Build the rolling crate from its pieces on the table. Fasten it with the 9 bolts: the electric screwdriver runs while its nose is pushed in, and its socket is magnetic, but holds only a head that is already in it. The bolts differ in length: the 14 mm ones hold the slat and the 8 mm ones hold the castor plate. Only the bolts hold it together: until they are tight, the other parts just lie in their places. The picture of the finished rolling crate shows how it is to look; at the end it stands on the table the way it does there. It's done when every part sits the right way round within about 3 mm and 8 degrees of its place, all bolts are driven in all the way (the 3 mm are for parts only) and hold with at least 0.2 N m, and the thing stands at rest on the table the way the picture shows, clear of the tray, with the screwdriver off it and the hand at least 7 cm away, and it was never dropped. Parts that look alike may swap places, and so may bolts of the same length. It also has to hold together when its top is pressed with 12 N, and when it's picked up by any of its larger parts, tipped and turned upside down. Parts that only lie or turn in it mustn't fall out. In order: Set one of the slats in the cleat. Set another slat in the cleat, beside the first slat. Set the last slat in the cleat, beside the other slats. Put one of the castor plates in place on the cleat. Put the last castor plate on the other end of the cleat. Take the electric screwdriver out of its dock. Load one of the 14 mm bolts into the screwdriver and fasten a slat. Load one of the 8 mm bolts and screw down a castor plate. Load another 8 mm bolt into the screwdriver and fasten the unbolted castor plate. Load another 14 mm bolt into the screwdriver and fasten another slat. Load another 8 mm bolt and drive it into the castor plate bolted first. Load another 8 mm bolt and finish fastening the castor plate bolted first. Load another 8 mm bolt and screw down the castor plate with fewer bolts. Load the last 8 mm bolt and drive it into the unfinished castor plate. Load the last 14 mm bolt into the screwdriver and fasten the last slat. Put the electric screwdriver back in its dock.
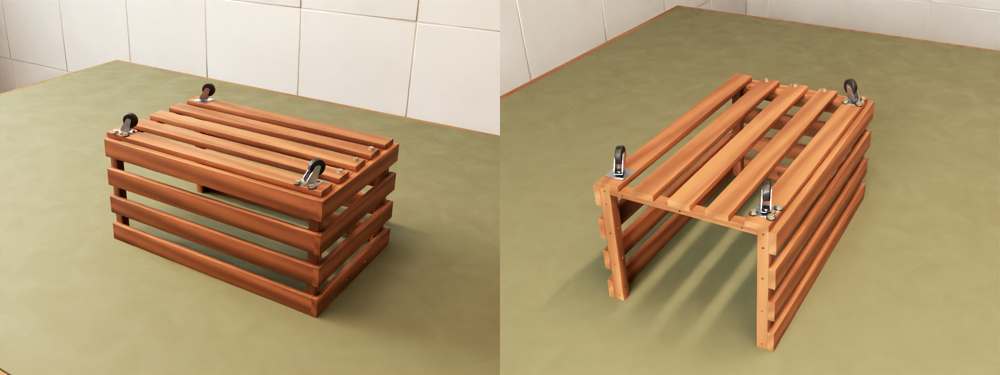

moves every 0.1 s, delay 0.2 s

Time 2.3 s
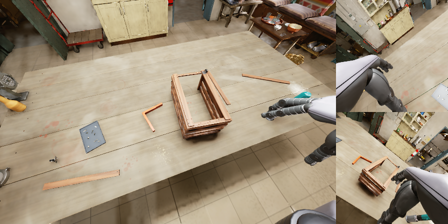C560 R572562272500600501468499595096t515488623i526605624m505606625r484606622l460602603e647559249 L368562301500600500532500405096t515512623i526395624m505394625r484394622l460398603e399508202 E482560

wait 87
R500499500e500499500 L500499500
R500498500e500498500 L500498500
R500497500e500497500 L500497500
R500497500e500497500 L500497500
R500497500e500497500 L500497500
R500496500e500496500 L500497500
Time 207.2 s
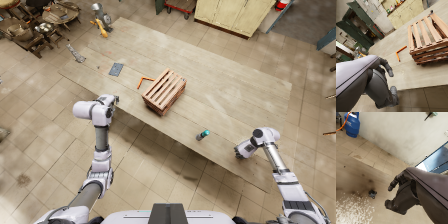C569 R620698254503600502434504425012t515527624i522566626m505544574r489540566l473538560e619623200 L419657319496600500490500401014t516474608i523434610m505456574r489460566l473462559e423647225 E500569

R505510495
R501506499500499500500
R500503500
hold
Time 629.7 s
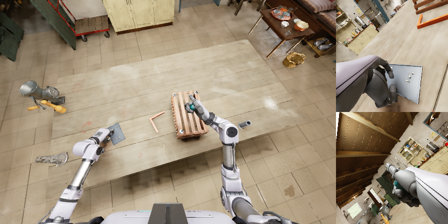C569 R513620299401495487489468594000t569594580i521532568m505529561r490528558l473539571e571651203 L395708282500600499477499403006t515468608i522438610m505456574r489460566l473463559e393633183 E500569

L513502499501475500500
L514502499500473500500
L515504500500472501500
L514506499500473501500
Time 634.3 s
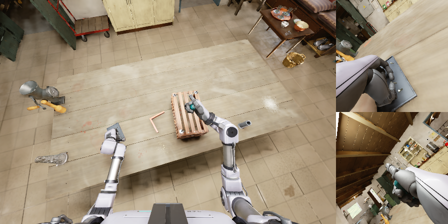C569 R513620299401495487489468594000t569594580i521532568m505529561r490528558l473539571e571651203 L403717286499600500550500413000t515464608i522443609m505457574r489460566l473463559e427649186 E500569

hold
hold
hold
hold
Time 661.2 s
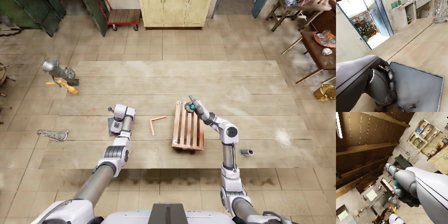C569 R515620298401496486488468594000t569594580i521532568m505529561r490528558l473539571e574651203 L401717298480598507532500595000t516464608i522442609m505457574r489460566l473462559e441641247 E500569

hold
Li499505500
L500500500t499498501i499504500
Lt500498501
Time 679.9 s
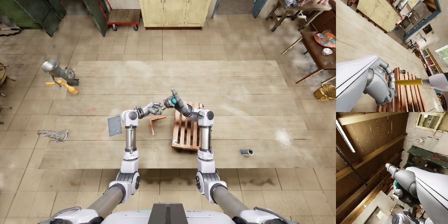C569 R495617303416463460471467590000t569594580i521532568m505529561r490528558l473539571e547651219 L493668316595525484495461408000t516460608i521449610m505457568r488459560l473461555e454651219 E500569

R501500498502496499500 L500498501498505501500
R501501498503492499500 L501498502497508501500
R502501498503490498500 L501498502497510501500t501498499
R502501497503489498500 L500499501497511502500
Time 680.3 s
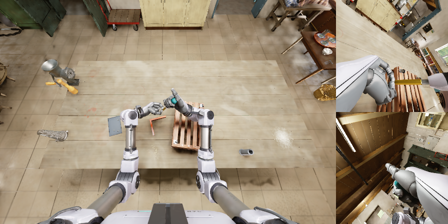C569 R495617302417464457469466589000t569594580i521532568m505529561r490528558l473539571e548651220 L493668316595526481492459409000t515460608i521449610m505457568r488459560l473461555e454651221 E500569

R502502497504489498500 L500499501497511502500
R503501498504490499500 L500499502497510502500
R503501498503489498500 L501499502496510502500
R503501498503489498500 L501499501496510502500
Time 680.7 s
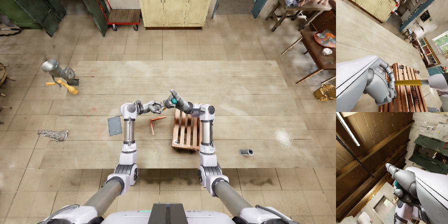C569 R496618300424469443455463581000t569594580i521532568m505529561r490528558l473539571e550649227 L493667316590526465480455413000t515460608i521449610m505457568r488459560l473461555e451649229 E500569

R503501498504489498500 L500498502497511502500
R502502497504489498500 L500499501497511502500
R502502498504490498500 L501499501497510502500t501498499
R503501498504490499500 L502499501497510501500
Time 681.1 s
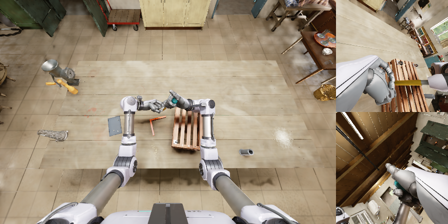C569 R498619299433473431442461571000t569594580i521532568m505529561r490528558l473539571e552647234 L493667316583526451468450420000t515460608i521449610m505457568r488459560l473461555e451646237 E500569

R503501498504489499500 L501499501497511501500
R502501498503490499500 L500499501497510502500
R501501499502494499500 L500499501498506502500
hold
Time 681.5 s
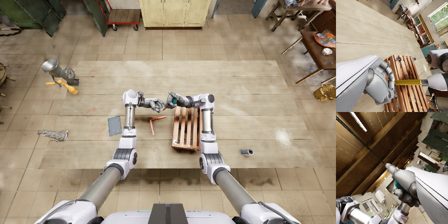C569 R499619297444479420431459560000t569594580i521532568m505529561r490528558l473539571e552644241 L493667315574525437457445428000t514460608i521449610m505457568r488459560l473461555e451642246 E500569

hold
hold
L500500500
L500502500
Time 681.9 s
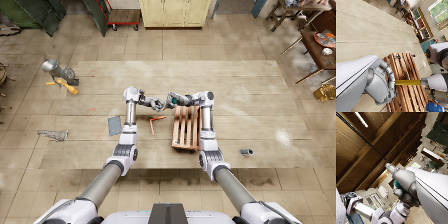C569 R500620297448481417428459555000t569594580i521532568m505529561r490528558l473539571e552643243 L493667315570525433454443432000t514460608i521448610m505457568r488459560l473461555e451640249 E500569

L499504500
L498505500
L497506501
L497508501
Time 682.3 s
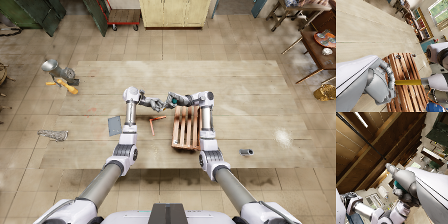C569 R500620297448480417428459555000t569594580i521532568m505529561r490528558l473539571e552643243 L493668315570525433454443431000t515460608i521449609m505457568r488459560l473461555e451640249 E500569

hold
hold
L500501500
R500499500
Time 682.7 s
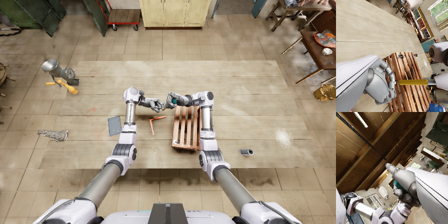C569 R500620297448480417428459555000t569594580i521532568m505529561r490528558l473539571e552643243 L492670316570525433454443431000t515460608i521449609m505457568r488459560l473461555e450639250 E500569

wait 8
Li500502499
hold
hold
hold
hold
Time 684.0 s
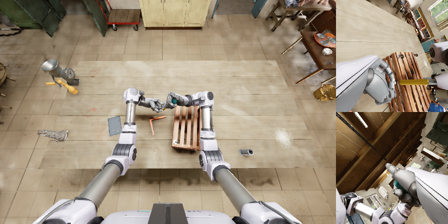C569 R500620297448480417428459555000t569594580i521532568m505529561r490528558l473539571e552643243 L492671316570525433454443431000t515460608i521449609m505457568r488459560l473461555e450639250 E500569

Lt500498499
hold
L501498500
L502495499
L503493499
L502494500
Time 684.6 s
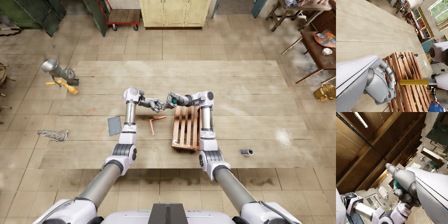C569 R500620297448480417428459555000t569594580i521532568m505529561r490528558l473539571e552643243 L492670316570525433454443431000t514460608i521449609m505457568r488459560l473461555e451640250 E500569

hold
L500498500
L500498500
L501498500
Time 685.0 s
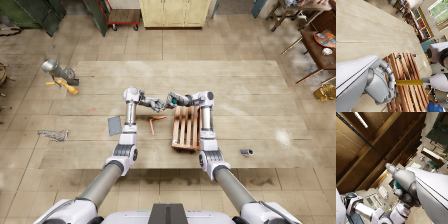C569 R500620297448480417428459555000t569594580i521532568m505529561r490528558l473539571e552643243 L493668315570525433454443431000t514460608i521449609m505457568r488459560l473461555e451640249 E500569

R500499501500501500500 L500498501501499499500
R499499501499505501500 L500498500502495499500
R498499502498509501500 L500499499503491499500
R497499502497510501500 L500500497503489498500
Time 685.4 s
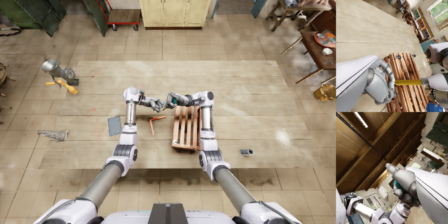C569 R500620297447480417428459556000t569594580i521532568m505529561r490528558l473539571e552643243 L493667316570525434455444431000t514460608i521449609m505457568r488459560l473461555e451640249 E500569

R497499503497510502500 L500500498503489498500
R497499503497511502500 L499499499503490498500
R497499502497510502500 L500499499503490498500t502498499
R497499503496510502500 L500500499504490498500
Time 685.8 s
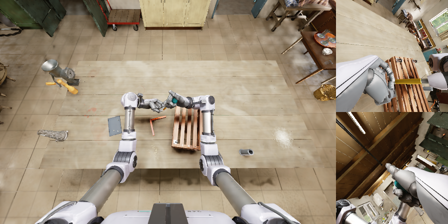C569 R498619298437476426437460567000t569594580i521532568m505529561r490528558l473539571e552646237 L493667315580526446464448422000t514460608i521449610m505457568r488459560l473461555e451644240 E500569

R497498503496510502500 L500500499504489499500
R497499503497510502500 L500500499503489499500
R497499503497510502500 L500499499503490498500
R497499503496511502500 L500499499503490498500
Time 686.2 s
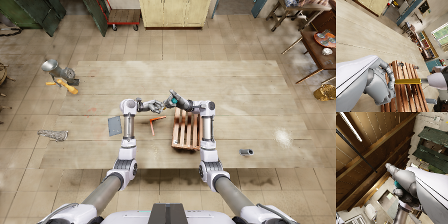C569 R497618300427471438450462578000t569594580i521532568m505529561r490528558l473539571e551649230 L493667316588527460476453415000t514460608i521449610m505457568r488459560l473461555e451648232 E500569

R497499503496511502500 L500500499504490498500
R498499503497510502500 L500500499504489498500
R498499503497508502500 L500499499503491499500
R499499502498505501500
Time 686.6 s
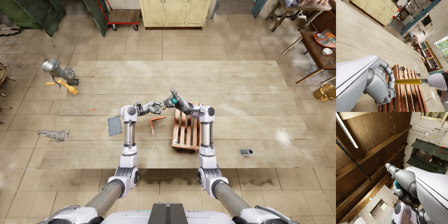C569 R496618302419466452464465586000t569594580i521532568m505529561r490528558l473539571e549650223 L493667316593526475488458410000t514460608i521449610m505457568r488459560l473461555e453650223 E500569

hold
hold
L500500500i500503498
L499501500
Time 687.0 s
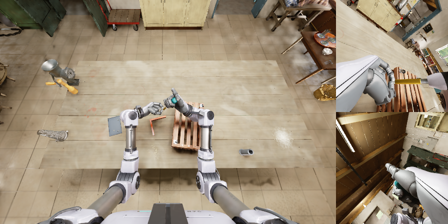C569 R495617303416464460471467590000t569594580i521532568m505529561r490528558l473539571e548651220 L493667316595526483495460408000t514460607i521449610m505457568r488459560l473461555e455651219 E500569

L499503500500499500500
L499504501
L499505501
L498507501
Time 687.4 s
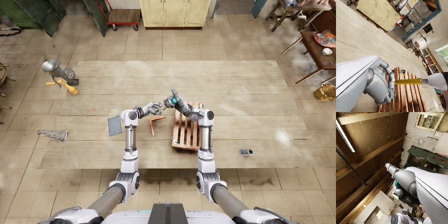C569 R495617303416464460471467590000t569594580i521532568m505529561r490528558l473539571e548651220 L493668316595526484495460408000t514460608i521449610m505457568r488459560l473461555e454651219 E500569

L497507501
hold
L500502500
hold
